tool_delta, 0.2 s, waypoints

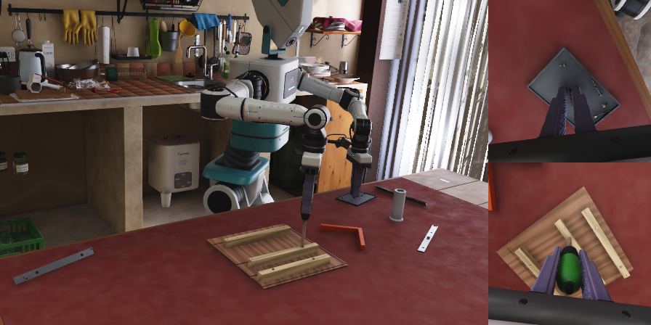R 206 545 1382, -2 100 0, -20 0 -98, 30. L 459 677 1884, 1 100 0, -19 0 98, 11. Base. Camera 702, 2 29 96, 100 -5 0

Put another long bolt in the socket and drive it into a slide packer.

R500501505500500500470 L489500500500500500500 B500500500
